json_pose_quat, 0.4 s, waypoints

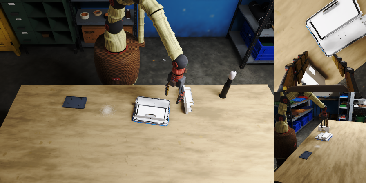R 513 391 876, 2 -1 -100, -64 -77 -1, 78. Base. Camera 1373 171 1893, -66 0 -75, 0 100 0
{"arm": {"position": [0.513, 0.391, 0.876], "rotation": [0.001, 0.939, -0.343, 0.010], "gripper": 0.078}, "base": [0.000, 0.000, 0.000]}

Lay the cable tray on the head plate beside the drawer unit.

{"arm": {"position": [0.485, 0.475, 0.887], "rotation": [0.002, 0.995, -0.097, 0.006], "gripper": 0.072}}
